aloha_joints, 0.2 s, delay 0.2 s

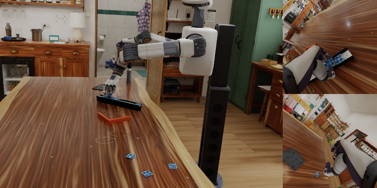R joints 20 74 -14 125 32 -59 44, 561 -380 270, 46 -14 -88, 89 3 46, 26, tips 16 19 106, 17 76 107, 6 44 74, -10 40 66, -21 39 60. L joints 82 9 -108 82 62 -99 143, 558 66 48, 0 0 -100, -42 -91 0, 13, tips 16 -27 106, 17 -66 107, 6 -45 65, -10 -43 58, -22 -42 52. Torso joints 667. Base. Camera 229 1787 574, 7 -96 -28, -99 -9 5
[1.435, 0.164, -1.889, 1.437, 1.079, -1.729, 2.491, 0.14, 0.016, -0.027, 0.106, 0.017, -0.066, 0.107, 0.006, -0.045, 0.065, -0.010, -0.043, 0.058, -0.022, -0.042, 0.052, 0.345, 1.285, -0.244, 2.184, 0.564, -1.021, 0.766, 0.27, 0.016, 0.019, 0.106, 0.017, 0.076, 0.107, 0.006, 0.044, 0.074, -0.010, 0.040, 0.066, -0.021, 0.039, 0.060, 0.667, 0.000, 0.000, 0.000]

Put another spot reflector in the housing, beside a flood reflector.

[1.426, 0.163, -1.891, 1.424, 1.066, -1.715, 2.498, 0.00, 0.017, -0.030, 0.105, 0.018, -0.063, 0.106, 0.006, -0.045, 0.065, -0.010, -0.043, 0.058, -0.022, -0.042, 0.052, 0.344, 1.286, -0.243, 2.184, 0.564, -1.021, 0.767, 0.28, 0.016, 0.019, 0.106, 0.017, 0.076, 0.107, 0.006, 0.044, 0.073, -0.010, 0.041, 0.066, -0.021, 0.039, 0.060, 0.667, 0.000, 0.000, 0.000]
